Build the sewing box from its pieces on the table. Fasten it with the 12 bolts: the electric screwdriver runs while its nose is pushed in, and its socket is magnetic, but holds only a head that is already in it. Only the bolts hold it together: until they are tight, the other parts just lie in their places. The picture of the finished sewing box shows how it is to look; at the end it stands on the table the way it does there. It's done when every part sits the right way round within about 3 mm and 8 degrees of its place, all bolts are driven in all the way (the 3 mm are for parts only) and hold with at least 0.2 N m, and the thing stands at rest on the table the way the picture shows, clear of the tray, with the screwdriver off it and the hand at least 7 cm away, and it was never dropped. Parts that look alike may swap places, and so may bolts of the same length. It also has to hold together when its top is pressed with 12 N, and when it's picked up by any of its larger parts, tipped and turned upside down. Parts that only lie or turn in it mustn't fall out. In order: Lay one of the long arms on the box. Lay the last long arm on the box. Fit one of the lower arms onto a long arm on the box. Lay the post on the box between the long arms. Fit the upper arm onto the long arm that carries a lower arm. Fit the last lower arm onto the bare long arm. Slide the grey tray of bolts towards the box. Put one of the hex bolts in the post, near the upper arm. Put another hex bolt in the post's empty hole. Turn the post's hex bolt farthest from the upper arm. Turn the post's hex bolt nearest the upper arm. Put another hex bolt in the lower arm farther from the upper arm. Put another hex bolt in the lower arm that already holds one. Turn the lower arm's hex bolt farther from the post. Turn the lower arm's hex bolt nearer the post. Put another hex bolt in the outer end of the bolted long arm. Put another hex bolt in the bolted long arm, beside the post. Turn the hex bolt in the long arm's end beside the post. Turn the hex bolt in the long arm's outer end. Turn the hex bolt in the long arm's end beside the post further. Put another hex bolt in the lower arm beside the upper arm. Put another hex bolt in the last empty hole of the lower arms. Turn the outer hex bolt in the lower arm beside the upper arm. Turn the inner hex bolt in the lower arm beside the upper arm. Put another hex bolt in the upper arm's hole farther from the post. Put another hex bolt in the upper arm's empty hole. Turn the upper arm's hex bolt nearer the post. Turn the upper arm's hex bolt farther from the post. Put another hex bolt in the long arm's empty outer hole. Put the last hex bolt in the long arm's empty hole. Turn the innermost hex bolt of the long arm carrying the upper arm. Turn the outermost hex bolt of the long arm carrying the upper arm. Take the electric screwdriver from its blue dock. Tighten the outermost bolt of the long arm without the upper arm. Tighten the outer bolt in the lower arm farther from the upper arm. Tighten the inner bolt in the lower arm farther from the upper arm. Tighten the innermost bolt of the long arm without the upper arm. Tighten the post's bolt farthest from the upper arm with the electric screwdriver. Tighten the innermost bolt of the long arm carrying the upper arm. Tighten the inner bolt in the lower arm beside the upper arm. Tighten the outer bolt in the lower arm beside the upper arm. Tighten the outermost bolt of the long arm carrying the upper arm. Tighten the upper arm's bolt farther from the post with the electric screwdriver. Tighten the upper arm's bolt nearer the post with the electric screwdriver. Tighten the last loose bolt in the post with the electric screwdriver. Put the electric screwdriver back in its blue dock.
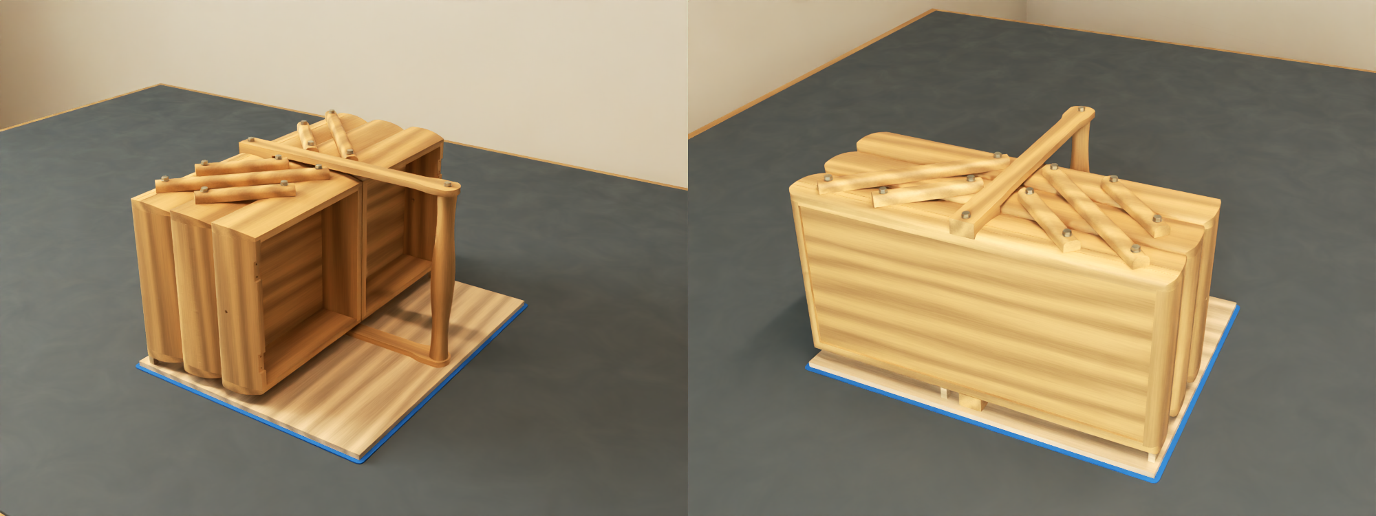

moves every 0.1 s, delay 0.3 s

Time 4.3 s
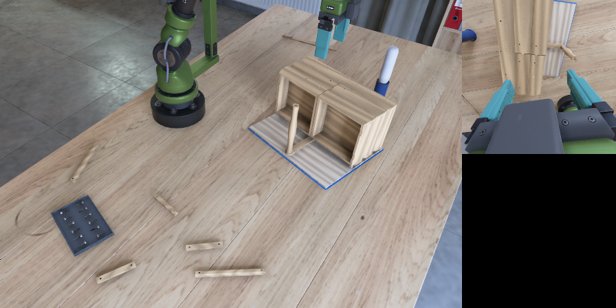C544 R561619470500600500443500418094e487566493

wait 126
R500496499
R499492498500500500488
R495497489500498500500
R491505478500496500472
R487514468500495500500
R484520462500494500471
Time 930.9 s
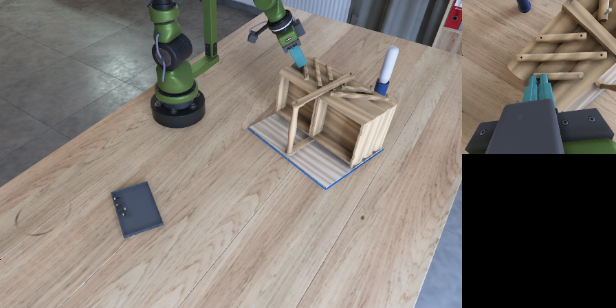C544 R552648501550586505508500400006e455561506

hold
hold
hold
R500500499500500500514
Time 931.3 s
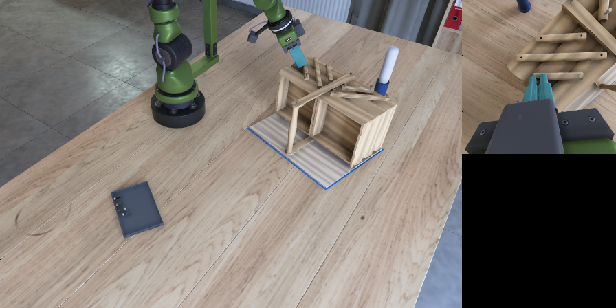C544 R552648501550586505508500400006e455561506

hold
R500501500500500500505
hold
hold
R500500500
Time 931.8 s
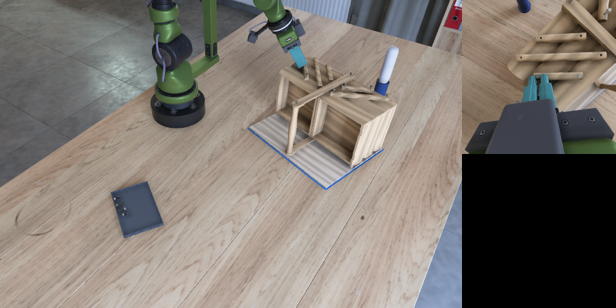C544 R552648501550586505508501400015e455561506

R500499500500500502500
R500499500499500508500
R500499500499500515500
R501499500499500518500
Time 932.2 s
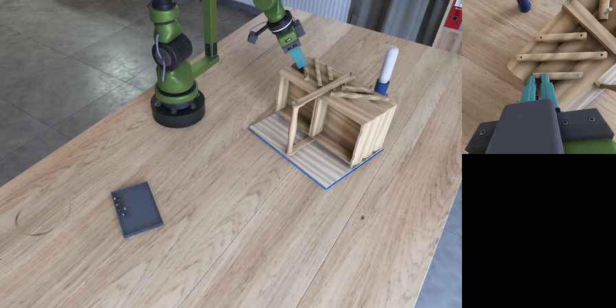C544 R552649501550586505508501400011e455561506

R502498500498500518509
R503498500498500517500
R503498500498500517500
R504498500498500518500
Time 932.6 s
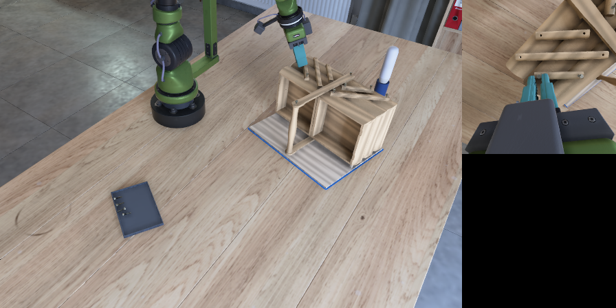C544 R552648501531595503508501400011e462561503

R505498501498495516500
R503499501498476510500e521507486
R501500500499457503500
R500500499500448500500
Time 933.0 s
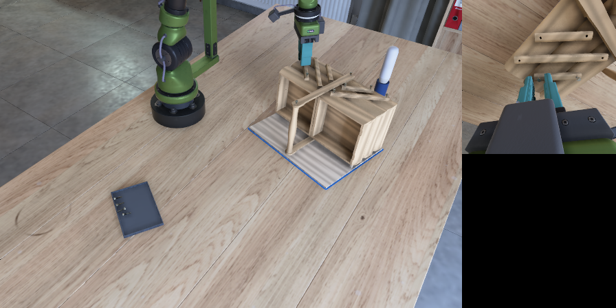C544 R554647501505600500509500400020e476563496

R500500500500446500500
R500500500500446500500
R500500500500447500500
R499501500500447500500
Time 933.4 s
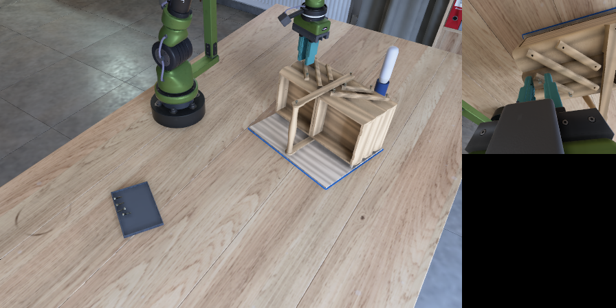C544 R554647501500600500565500424020e481564492

R500501500500446500500
R500500500500446500500
R500499500500446500500
R500500500500446500500
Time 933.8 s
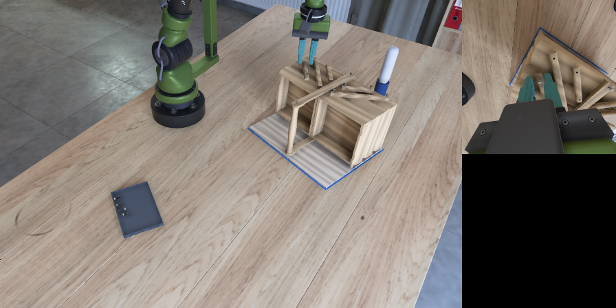C544 R554647501500600500600500493020e481565490

R500500500500451499500
R500500500500471499500
R500500500500490500500
hold
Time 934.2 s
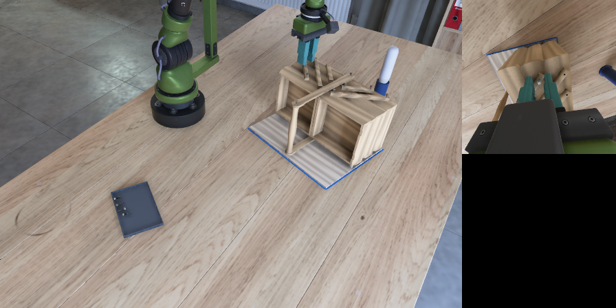C544 R554647501500600500575500566020e482565487

hold
hold
hold
hold
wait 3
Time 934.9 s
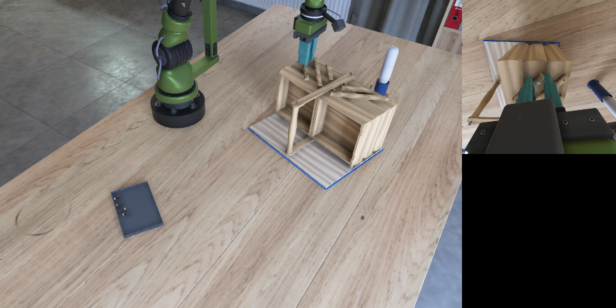C544 R554647501500600500563500578020e481565487

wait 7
R500500500501500502500
R500501500504500505500
R500501500504500505500
hold
hold
R500500500500500500480
hold
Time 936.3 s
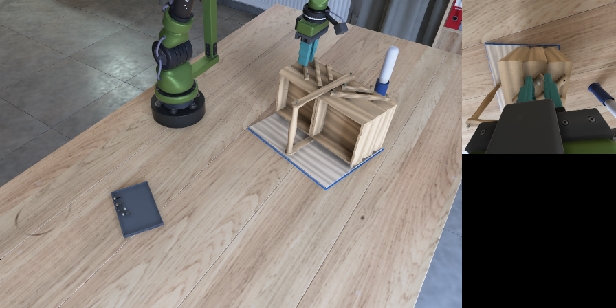C544 R554647501495600504563500578020e484567484

hold
hold
hold
hold
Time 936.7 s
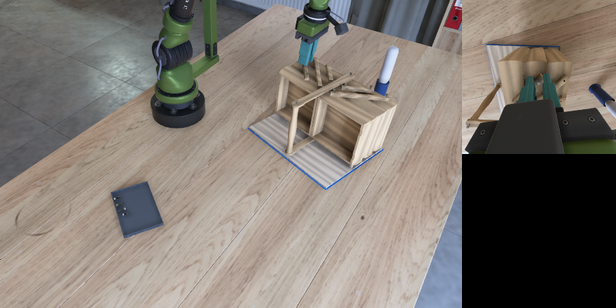C544 R554647501495600505563500578009e484567484

hold
R500501500499500498500
R499501500496500495500
R500501500495513495500
R500501500497534498500
R500501499500548500500
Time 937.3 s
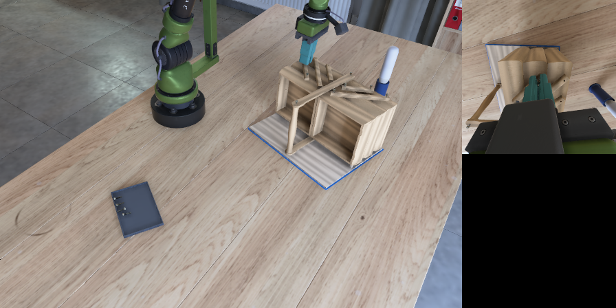C544 R554647501496600504563500578006e484567485

R500501499500553500500
R500501499500553500500
R500501499500553500500
R500501499500553500500
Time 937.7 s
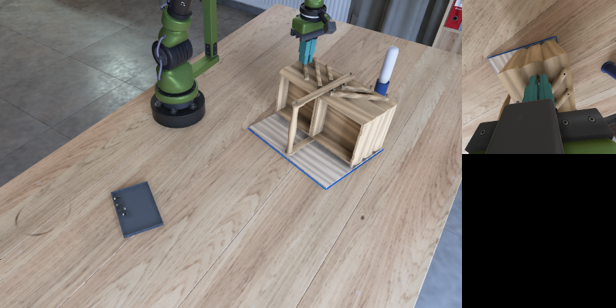C544 R554647502500600500589500546006e481565489

R500501499500553501500
R500501499500553501500
R500501499500553500500
R499501499499553500500
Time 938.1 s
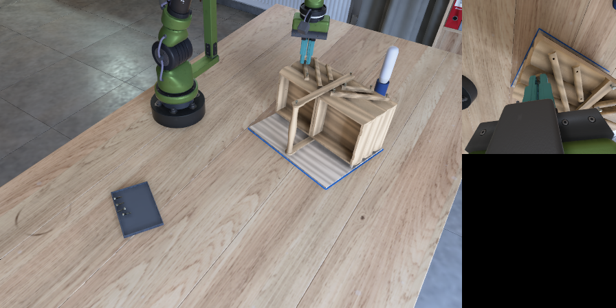C544 R554647502500600500595500470006e481564491

R499501499500553501500
R499501499500553501500
R499501499500553501500
R499501500500552500500
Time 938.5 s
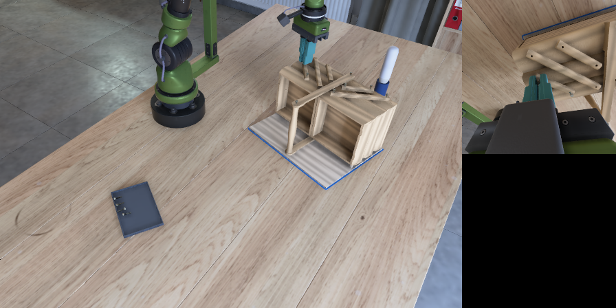C544 R554647502500600500546500411006e481564493

R499501500500552500500
R499501500500553501500
R499501500500553501500
R500501500500553500500
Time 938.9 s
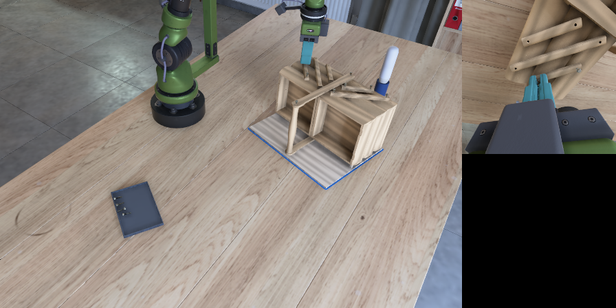C544 R554647501500600500471500404006e481564495

R499501500501553500500
R499501500501553500500
R499501500500552500500
R500501501500552501500
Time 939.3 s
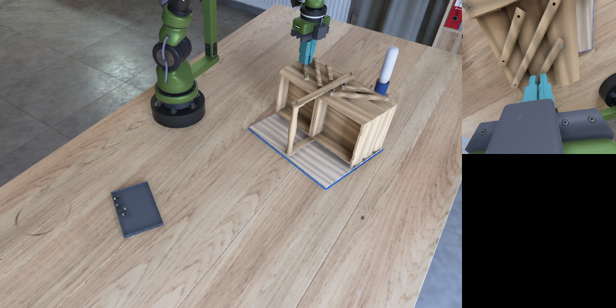C544 R554647501500600500412500452006e481564496

R500501500500553501500
R500501500500553500500
R500501500500553500500
R500501500500553500500
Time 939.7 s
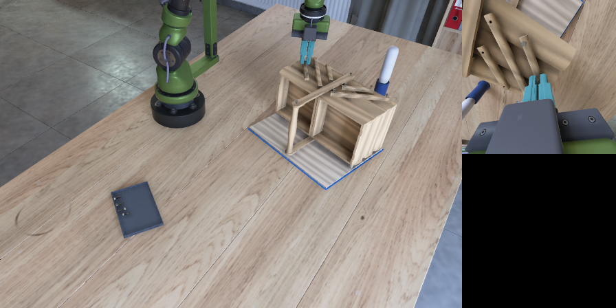C544 R554647501500600500404500527006e481564497

R500501500500552500514
R500501500500539500500
R500501500500518500500
hold
